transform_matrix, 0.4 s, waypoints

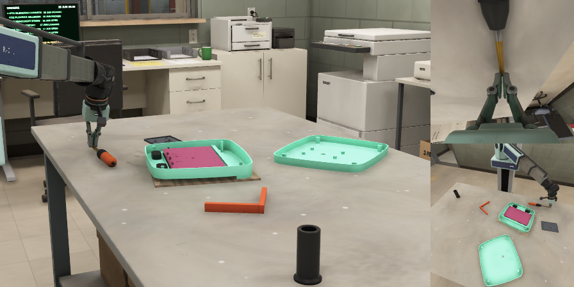R 478 642 31, -7 32 -95, -100 1 7, 2. Base. Camera 56 -1239 473, 40 89 -23, 91 -41 -1
matrix: -0.031 -0.997 -0.067 0.478 -0.949 0.008 0.316 0.642 -0.314 0.073 -0.947 0.031; gripper: 0.002
base: 0.000 0.000 0.000

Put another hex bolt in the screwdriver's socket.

matrix: -0.103 -0.916 -0.387 0.482 -0.956 -0.017 0.294 0.639 -0.276 0.400 -0.874 0.030; gripper: 0.000
